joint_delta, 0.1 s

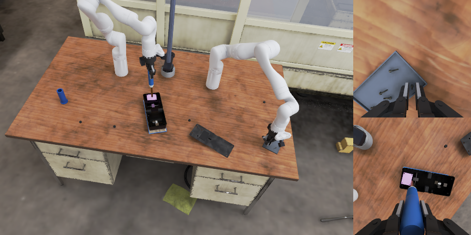R joints -8 31 -81 96 31 79 43, 334 -57 1051, 1 3 -100, 86 50 2, 30. L joints -37 52 3 75 -3 53 17, 516 691 803, 0 0 -100, 39 -92 -1, 11. Camera 1488 197 2151, -62 -4 -79, -14 99 5

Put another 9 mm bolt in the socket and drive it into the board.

R489517493521519498537490 L500499500501500499500500
